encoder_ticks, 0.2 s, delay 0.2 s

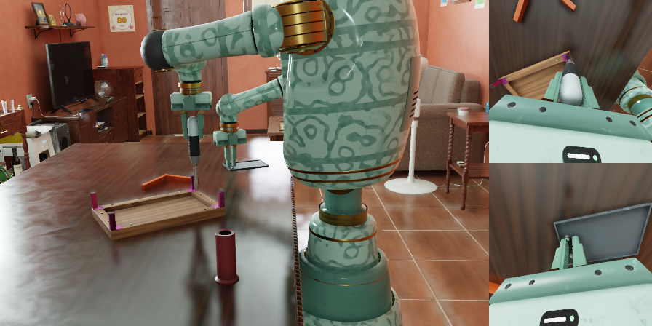R joints 48 46 -62 72 87 -86 -85, 480 -375 15, -1 0 -100, -75 -66 0, 9. L joints 88 8 -96 88 112 -97 37, 443 -24 196, 1 -2 -100, -95 -30 0, 32. Torso joints 370. Base. Camera -227 1250 483, 36 -90 -26, -93 -37 -3
2591,2577,1340,2866,3042,1074,1083,9,3045,2142,958,3045,3319,940,2473,32,370,0,0,2048

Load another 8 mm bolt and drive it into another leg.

2592,2575,1340,2864,3043,1073,1082,10,3037,2143,958,3042,3312,946,2468,23,369,0,0,2048
